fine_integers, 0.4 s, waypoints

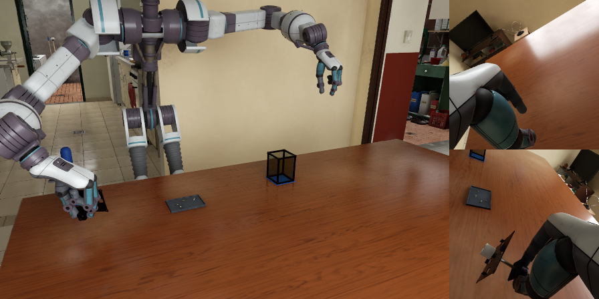R 776 -345 86, -9 6 -99, 45 89 1, 9, tips 22 35 153, 24 74 155, 9 56 79. L 477 648 294, 0 0 -100, -98 -18 0, 19, tips 21 -31 153, 23 -85 155, 8 -54 93. Base. Camera 1620 -302 522, -87 36 -33, 39 92 0
77555,-34478,8590,-7018,-29539,-488,949,2221,3507,15325,2385,7439,15495,909,5554,7876,47675,64777,29404,-24159,20061,69,1862,2144,-3072,15312,2281,-8507,15506,831,-5441,9278,0,0,0

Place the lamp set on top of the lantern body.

74892,-20584,14269,-6125,-34450,631,0,2398,4913,14931,2576,6242,15110,906,5533,7840,47609,64792,29429,-24157,20060,64,1819,2155,-3045,15315,2272,-8481,15501,800,-5453,9216,-4,11,0
